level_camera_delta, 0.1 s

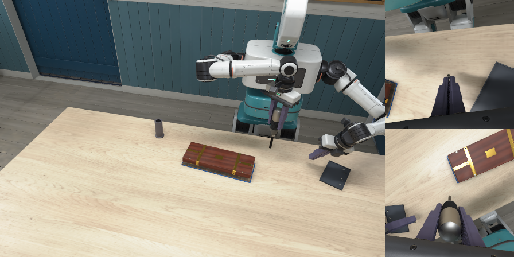R 347 709 927, 1 100 1, -63 0 78, 37. L 533 867 896, -28 86 42, 95 30 2, 2. Base. Camera 938, 0 62 78, 100 0 0

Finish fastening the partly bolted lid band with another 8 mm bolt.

R500499500500500500463 L465499505518488504498 B500500500
